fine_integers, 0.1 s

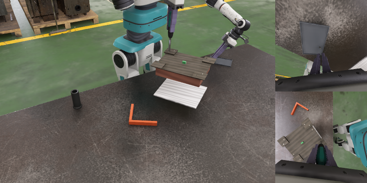R 343 -143 326, -2 -2 -100, -88 48 0, 27. L 434 242 44, -40 -31 -86, 60 -80 1, 8. Base. Camera 1045 -1125 802, -56 58 -59, 72 69 0
34300,-14328,32629,15913,-26792,170,2679,43424,24173,4397,27310,9130,-7328,800,0,0,0

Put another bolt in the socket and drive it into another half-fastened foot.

34302,-14329,32629,15913,-26794,169,0,43415,24201,4362,27308,9130,-7324,900,-2,-6,-4
